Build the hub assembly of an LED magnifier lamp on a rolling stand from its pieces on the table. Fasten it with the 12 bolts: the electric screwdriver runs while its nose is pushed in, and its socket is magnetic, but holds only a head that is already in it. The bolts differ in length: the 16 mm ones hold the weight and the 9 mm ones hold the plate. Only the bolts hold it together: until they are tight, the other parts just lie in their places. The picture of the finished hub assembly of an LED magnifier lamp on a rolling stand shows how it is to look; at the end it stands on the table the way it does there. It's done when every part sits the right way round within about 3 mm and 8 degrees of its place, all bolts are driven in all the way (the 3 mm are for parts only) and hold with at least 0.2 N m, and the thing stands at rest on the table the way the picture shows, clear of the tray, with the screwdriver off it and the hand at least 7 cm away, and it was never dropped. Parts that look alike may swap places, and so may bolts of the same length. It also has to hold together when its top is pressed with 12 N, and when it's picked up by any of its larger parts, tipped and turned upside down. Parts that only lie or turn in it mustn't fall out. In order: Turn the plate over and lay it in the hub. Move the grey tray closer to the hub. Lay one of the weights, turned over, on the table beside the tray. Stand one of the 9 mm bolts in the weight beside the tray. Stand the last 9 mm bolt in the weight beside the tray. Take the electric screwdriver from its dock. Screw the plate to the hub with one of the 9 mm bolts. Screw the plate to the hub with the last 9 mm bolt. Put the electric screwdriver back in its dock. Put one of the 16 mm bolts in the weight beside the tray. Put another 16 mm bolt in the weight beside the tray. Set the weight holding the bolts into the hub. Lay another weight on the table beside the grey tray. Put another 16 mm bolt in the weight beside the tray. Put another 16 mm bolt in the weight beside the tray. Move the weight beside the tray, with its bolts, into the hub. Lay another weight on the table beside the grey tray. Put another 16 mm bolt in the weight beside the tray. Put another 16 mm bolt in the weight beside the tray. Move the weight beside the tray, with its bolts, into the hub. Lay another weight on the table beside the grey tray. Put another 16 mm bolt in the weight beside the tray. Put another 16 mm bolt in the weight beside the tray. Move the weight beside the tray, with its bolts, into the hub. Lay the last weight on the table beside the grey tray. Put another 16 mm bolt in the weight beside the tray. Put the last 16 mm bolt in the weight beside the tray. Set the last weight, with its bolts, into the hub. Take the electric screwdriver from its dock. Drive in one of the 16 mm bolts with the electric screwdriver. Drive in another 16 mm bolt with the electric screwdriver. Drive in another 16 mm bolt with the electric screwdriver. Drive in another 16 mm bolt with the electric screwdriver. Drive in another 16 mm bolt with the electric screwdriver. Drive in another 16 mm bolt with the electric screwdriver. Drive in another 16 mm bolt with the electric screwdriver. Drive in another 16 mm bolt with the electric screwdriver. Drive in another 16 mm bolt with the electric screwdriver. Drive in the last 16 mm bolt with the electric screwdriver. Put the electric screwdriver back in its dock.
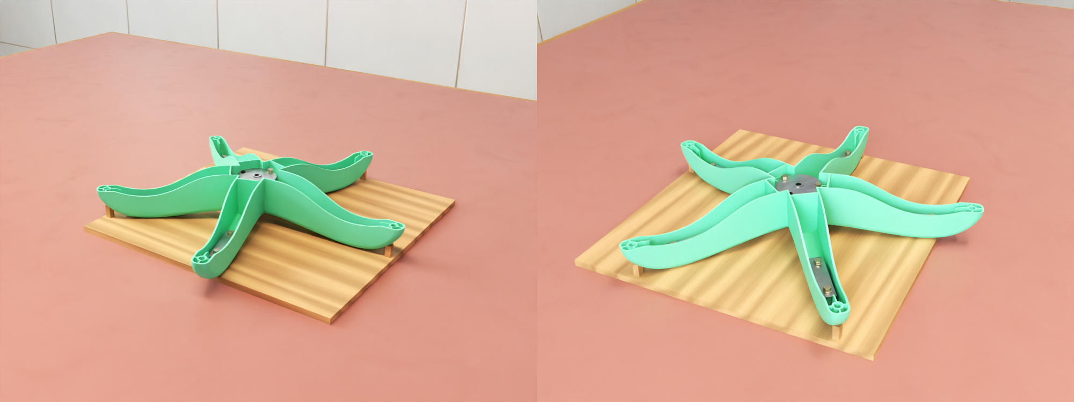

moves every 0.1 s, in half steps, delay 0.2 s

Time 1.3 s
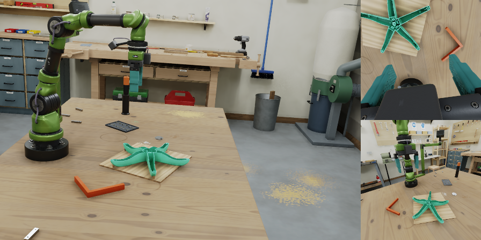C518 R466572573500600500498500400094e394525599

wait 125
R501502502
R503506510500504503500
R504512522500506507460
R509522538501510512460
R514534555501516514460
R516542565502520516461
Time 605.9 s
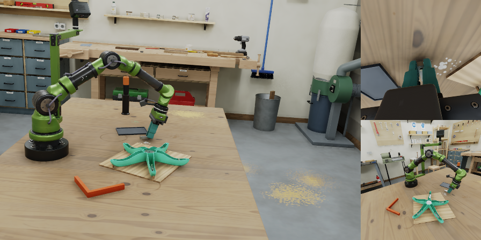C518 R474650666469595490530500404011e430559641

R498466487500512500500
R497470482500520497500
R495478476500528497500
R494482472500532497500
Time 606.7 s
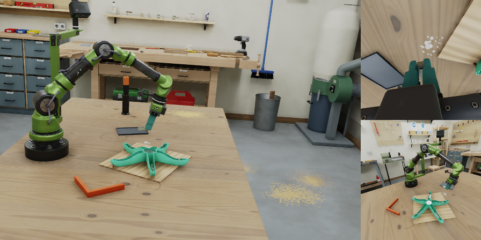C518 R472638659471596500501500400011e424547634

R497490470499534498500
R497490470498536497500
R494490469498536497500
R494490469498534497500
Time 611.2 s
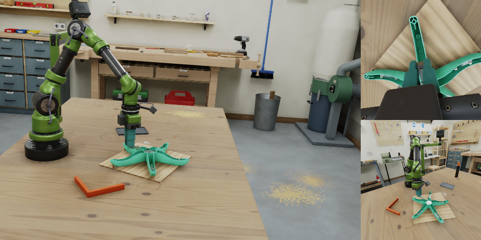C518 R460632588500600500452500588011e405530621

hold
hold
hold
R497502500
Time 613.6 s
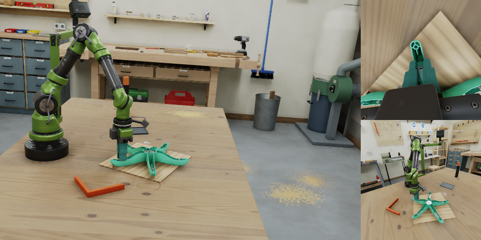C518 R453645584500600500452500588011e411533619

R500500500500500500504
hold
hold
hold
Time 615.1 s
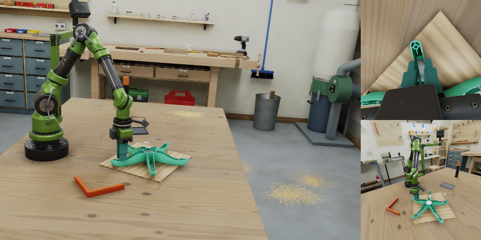C518 R453645584500600500452500588015e411533619

hold
hold
hold
hold
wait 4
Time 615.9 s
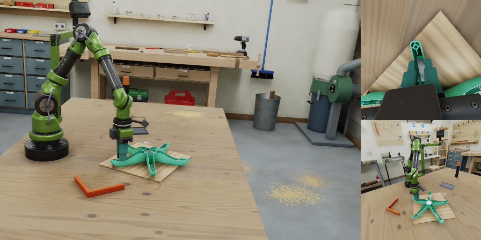C518 R453645584500600500452500588015e411533619

hold
hold
hold
hold
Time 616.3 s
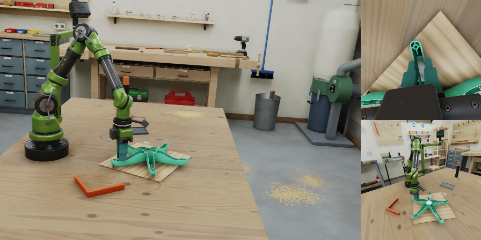C518 R453645584500600500452500588015e411533619

hold
hold
hold
hold
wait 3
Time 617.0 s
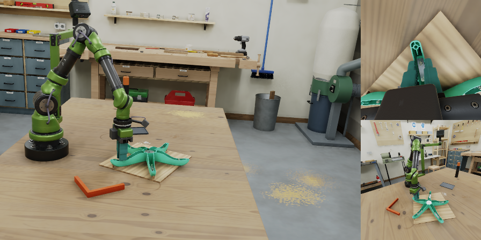C518 R453645584500600500452500588015e411533619

hold
hold
hold
hold
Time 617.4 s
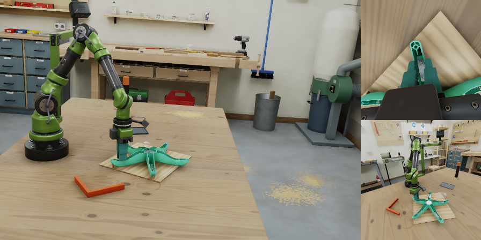C518 R453645584500600500452500588015e411533619

hold
hold
hold
hold
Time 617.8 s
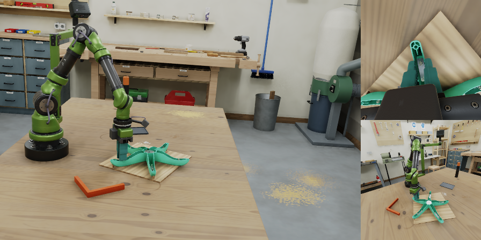C518 R453645584500600500452500588015e411533619

hold
hold
hold
hold
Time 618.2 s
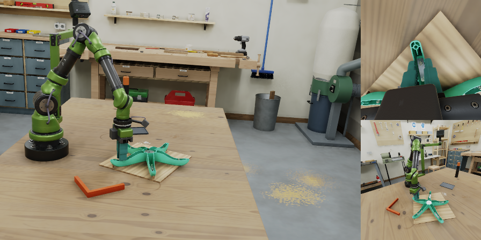C518 R453645584500600500452500588015e411533619

hold
R500498500
R500492500
R500484500
R501472502
R504462505500496500540
R509456508498490501540
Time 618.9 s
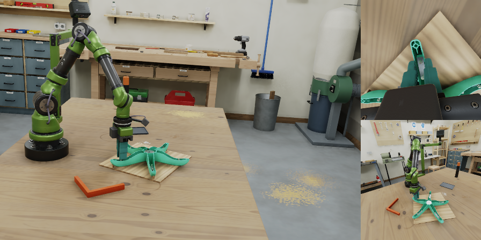C518 R453643584500600500452500588015e409532619

R518454517498482504540
R530456530498472504540
R536460541498462504537
R539464548496456505500
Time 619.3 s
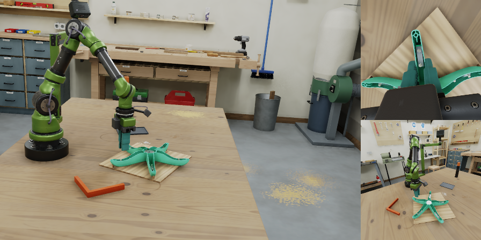C518 R456634587499600499445500584019e403529619

R539468556495454504500
R538470557495454504500
R537470560495454504500
R536470561495452504500
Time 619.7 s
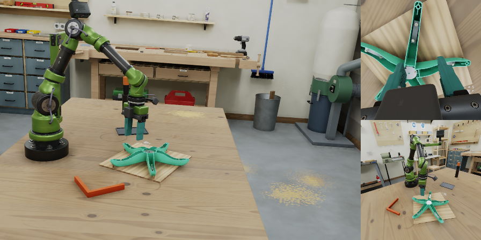C518 R464625597497600496422500562056e402529622

R532472563494452502500
R530474567494454502500
R524474569494454502500
R517476570493452500500
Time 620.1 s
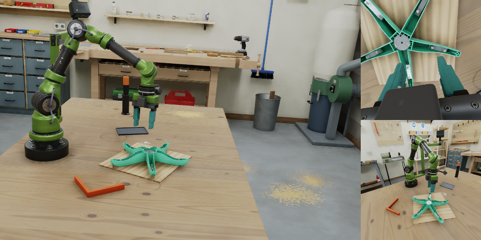C518 R473618612497599489403500526056e403531626

R508478571494452499500
R497478570494454499500
R492476569494454499500e475496514
R484478569494454499500
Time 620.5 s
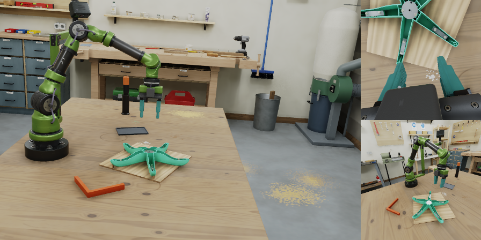C518 R476613626501599484400500494056e402531629

R480478567494454499500e476490495
R479478566495454496500
R478478564495454496500e481490484
R472480566495452496500
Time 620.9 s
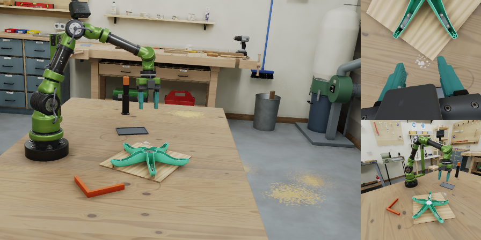C518 R473608642508598481409500459056e397529630

R471480564495454496500e482490486
R466482565496454495500
R467482562496454495500e485492486
R468484567496452495500
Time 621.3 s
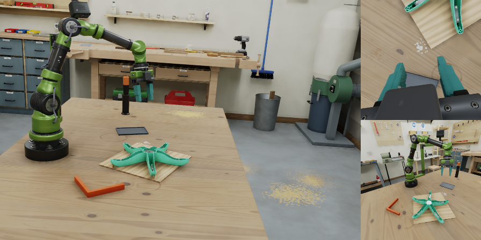C518 R467604656518597482429500429056e393527627

R473484570496454495500
R479486576498454494500e502502506
R486488581499454496500
R490488587499456496500
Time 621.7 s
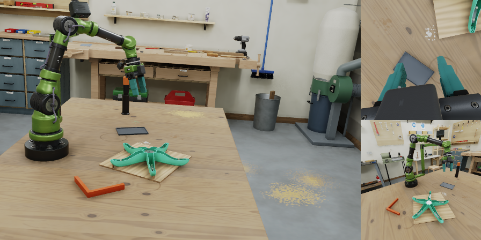C518 R460600671528595487459500409056e389526626

R488490594501456494500
R487490592501458494500e518512524
R483490590501460494500
R480490590501460494500
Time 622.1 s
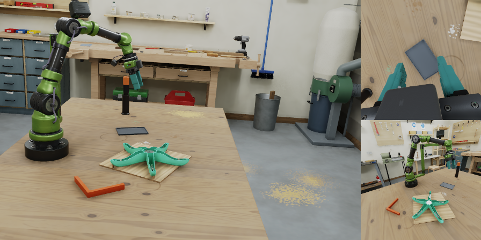C518 R457597693535594499497500400056e393529632

R475492594502460493500
R473492590502460493500e520520527
R469492588502460496500
R468492587502462496500
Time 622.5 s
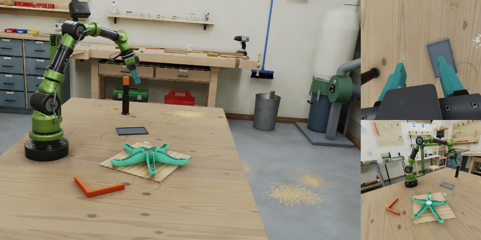C518 R453595711537592509524500403056e395532638

R462494589504464495500e516526535
R459494588504464495500
R458496584505464496500e516532535
R451498582505464496500
